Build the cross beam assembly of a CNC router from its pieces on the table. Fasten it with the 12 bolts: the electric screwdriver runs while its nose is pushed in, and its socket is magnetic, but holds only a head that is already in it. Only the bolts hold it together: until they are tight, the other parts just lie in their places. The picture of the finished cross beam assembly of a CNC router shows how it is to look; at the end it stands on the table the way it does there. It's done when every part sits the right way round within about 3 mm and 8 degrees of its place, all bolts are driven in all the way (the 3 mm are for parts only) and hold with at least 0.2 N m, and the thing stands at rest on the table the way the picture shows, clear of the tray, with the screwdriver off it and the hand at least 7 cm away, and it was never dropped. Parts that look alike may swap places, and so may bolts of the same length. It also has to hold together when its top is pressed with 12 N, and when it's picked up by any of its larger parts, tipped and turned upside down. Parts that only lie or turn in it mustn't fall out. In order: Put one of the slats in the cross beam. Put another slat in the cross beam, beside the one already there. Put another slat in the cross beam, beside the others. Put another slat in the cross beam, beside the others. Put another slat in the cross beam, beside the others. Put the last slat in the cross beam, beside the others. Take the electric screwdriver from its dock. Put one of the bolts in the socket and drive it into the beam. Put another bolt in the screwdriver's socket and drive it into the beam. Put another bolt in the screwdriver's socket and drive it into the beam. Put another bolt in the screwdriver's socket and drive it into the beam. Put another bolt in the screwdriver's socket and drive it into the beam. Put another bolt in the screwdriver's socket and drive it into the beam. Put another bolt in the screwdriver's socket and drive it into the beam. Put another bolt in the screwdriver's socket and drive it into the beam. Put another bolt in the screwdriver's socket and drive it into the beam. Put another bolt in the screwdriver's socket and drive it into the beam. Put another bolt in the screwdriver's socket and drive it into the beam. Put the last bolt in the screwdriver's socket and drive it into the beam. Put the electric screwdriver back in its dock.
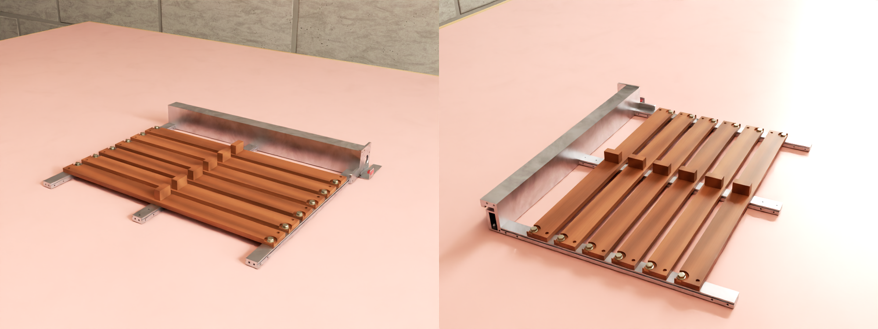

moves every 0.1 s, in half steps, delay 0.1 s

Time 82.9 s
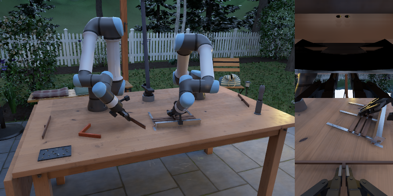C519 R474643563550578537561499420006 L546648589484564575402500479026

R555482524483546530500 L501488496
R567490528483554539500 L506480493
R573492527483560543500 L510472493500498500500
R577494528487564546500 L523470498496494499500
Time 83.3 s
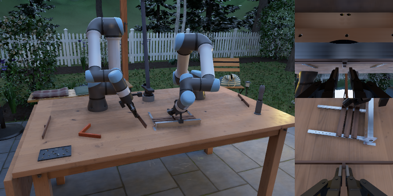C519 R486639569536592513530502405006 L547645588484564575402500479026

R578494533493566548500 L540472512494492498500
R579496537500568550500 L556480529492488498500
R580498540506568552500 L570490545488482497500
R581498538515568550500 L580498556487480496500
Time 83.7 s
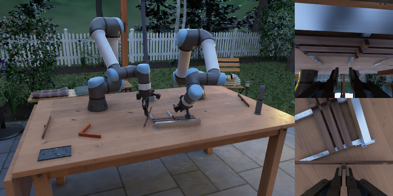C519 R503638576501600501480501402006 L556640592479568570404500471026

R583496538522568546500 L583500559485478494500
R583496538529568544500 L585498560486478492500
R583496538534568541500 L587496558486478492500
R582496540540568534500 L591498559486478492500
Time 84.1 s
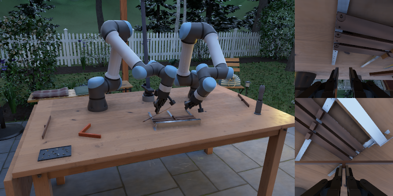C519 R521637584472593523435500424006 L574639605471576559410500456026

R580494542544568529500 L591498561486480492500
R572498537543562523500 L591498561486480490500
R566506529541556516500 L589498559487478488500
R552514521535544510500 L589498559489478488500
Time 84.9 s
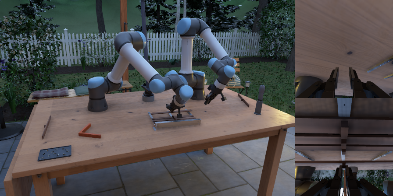C519 R544641596483564575402500478006 L613640631467589531430499428026

R501506498 L591498561492478485500
L593498562492480483500
L595498561494480486500
L595498561494478486500
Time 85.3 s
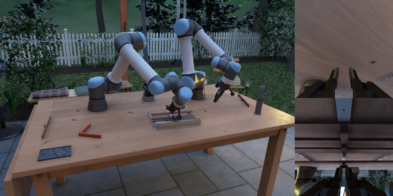C519 R544642596485564576402501480006 L632639644471594519443499418026

L597498561494478484500
L593500560496480484500
L594500562496480484500
L593500562497478482500
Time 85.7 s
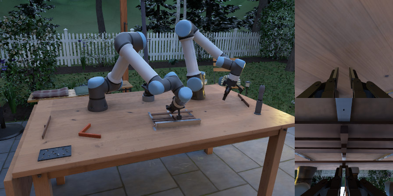C519 R544642596485564575402501480006 L652640657477597510458499409026

L593500562497478482500
L596500563497478482500
L596500565499478483500
L593500562499480483500
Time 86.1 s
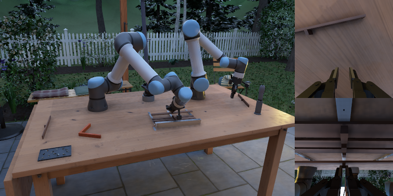C519 R544642596485564575402501480006 L672640671487599503474500403026

L589502559498480485500
L576506547499482487500
L558510535501488490500
L541512522500492492500
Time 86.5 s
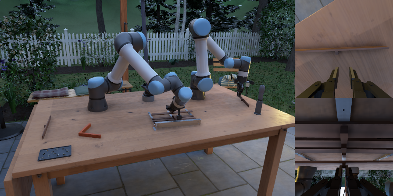C519 R544642596485564575402501480006 L689641682496600500488500401026

L524512511502496494500
L511508505501498496500
hold
L502500499
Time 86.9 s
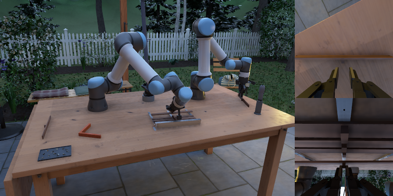C519 R544642596485564575402501479006 L693643685499600501491500400026

hold
hold
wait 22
R500502500
R499504502499500502500
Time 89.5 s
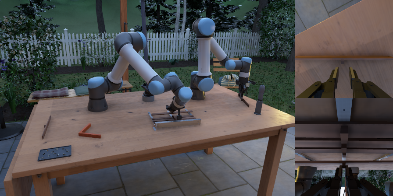C519 R544642596485564575402501479006 L693643684500600501491501400026

R499508504
R499510504499498502500
R499510502
R500510500
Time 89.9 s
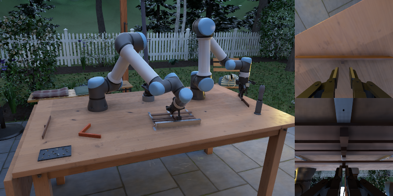C519 R544644596483564575402499479006 L693643685500600501491501400026

R500510500
R500512500
R501510498
R498508499
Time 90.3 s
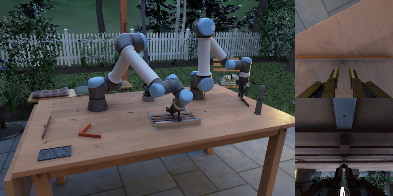C519 R544646596483564575402499479006 L693643685500600501491501400026

hold
R500502500
R501502498
R500504500
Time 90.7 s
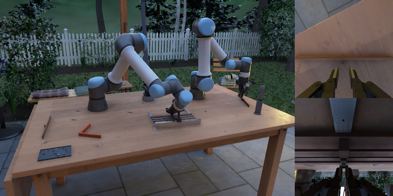C519 R544647596483564575402499479006 L693643685500600501491501400026

hold
R500504500
R500506500
hold
R500498500
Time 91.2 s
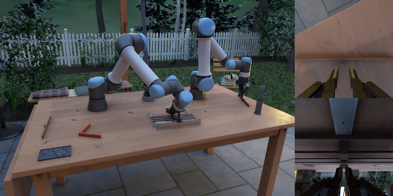C519 R544647596483564575402500479006 L693643685500600501491501400026

hold
hold
hold
R500500500
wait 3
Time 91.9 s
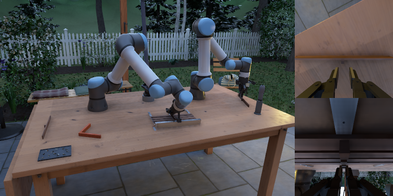C519 R544647596483564575402499479006 L693643685500600501491501400026

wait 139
R500500500500500500519
hold
hold
hold
hold
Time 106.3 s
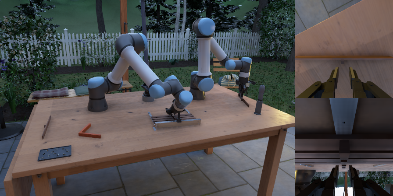C519 R544647596483564575402499479026 L693643685500600501491501400026

L502504501
L506508502
L508516502
L508522502
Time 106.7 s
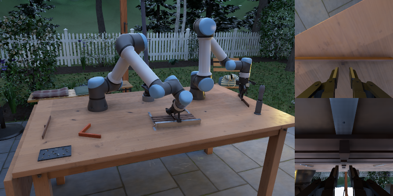C519 R544647596483564575402499479026 L694644685500600501491501400026

L506526502
L506526502
R501496498 L504522501
R501490496 L499516502
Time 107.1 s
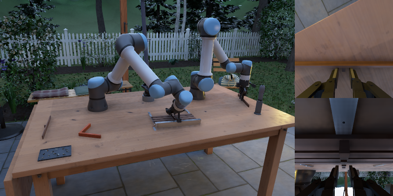C519 R544647596483564575402499479026 L695650685499600501491501400026

R498482491 L498508499
R493474488498498499500 L499504498
R482472484496496499500
R464474481492492500500 L500500500500500500474
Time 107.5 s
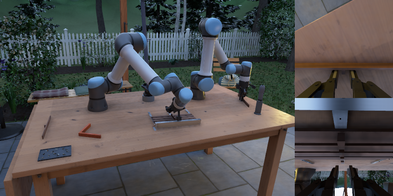C519 R543643594483565574402500478026 L695651685500600501491501400026

R440482479488486497500
R419490477483480495500
R405496475479478494500
R399498475477476491500
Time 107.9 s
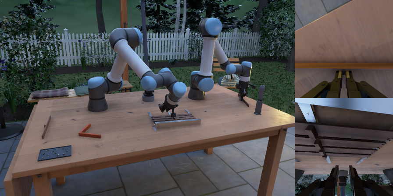C519 R529640589477572565406500467026 L695651685499600501491501400007

R395498476477474491500 L500500500
R396496477477474491500
R399496475478474490500
R397498475478474490500
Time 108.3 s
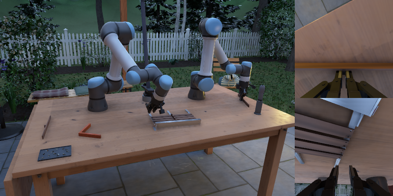C519 R506639584473583549413500451026 L695651685499600501491501400007

R395500476479474488500
R395500476479474486500
R395500476479474486500
R396500477481476486500
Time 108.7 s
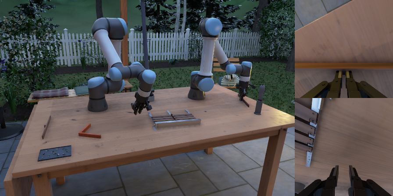C519 R484639579476592531423501436026 L695651685499600501491500400007

R396500477481474486500
R401502476482474484500
R399504475482474484500
R399502475484476483500
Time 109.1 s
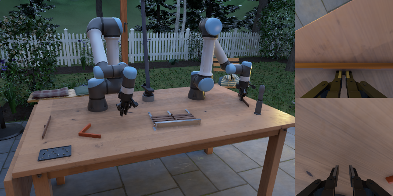C519 R462640574484598515436501423026 L695651685499600500491500400007

R401498476486476484500
R398498477487474482500
R396498477487474482500
R396498477487476482500
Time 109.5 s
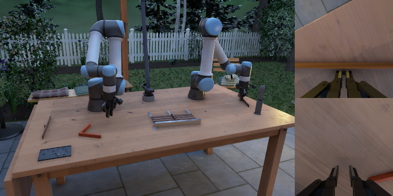C519 R440640568497600503452501412026 L695651685499600500491500400007

R395498476489476480500
R394498478491474481500
R396498478491474481500
R397500481493476479500
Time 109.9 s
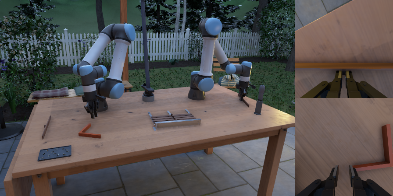C519 R418640563513599495469499405026 L695651685500600501491501400007

R397498481495476480500
R396496478496476478500
R398498477498476479500
R398500479498476479500
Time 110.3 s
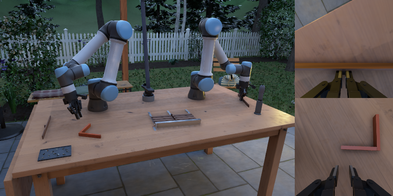C519 R395639559530595495487499401026 L695651685499600501491500400007

R400500480498476479500
R400502480500476477500
R398500479502476478500
R395498480502476478500
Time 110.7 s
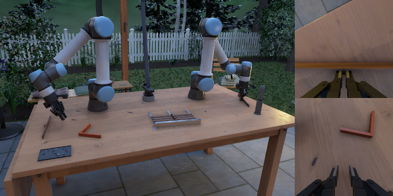C519 R373639554546589502505499400026 L695651685499600501491500400007

R401498482504476478500
R407504482504478478500
R421510484505482483500
R439516487504486487500
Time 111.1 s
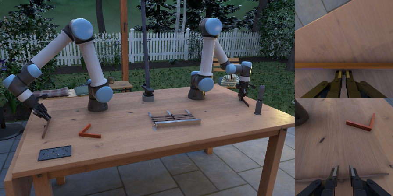C519 R352639550559580512522499402026 L695651685499600501491500400007

R463516491502490492500
R483514495501496496500
R492508498
R498504499500500500500
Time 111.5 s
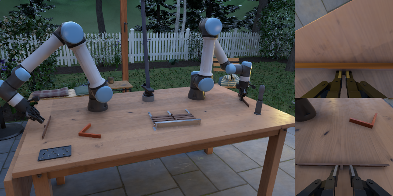C519 R345642549562576517528499404026 L695651685499600501491501400007

hold
hold
hold
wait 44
R498504499 L500496500
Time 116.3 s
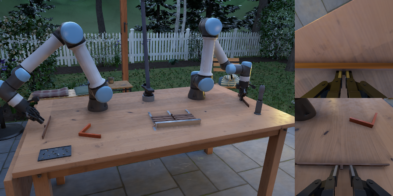C519 R345642549562577517528499404026 L695651685500600501491501400007

R498508501 L500492500
R496512505 L500486500500506500500
R496518507500502500500 L500480500500518500500
R498524506 L501478502500532500500
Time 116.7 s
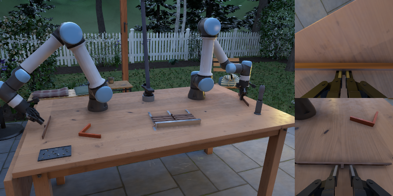C519 R344644549562577517527499404026 L695649685500600501487501401007

R503526505 L501482502500550500500
R503524503 L499490502500564500500
R503518503 L500494500500576500500
R501510502 L502498501500582500500
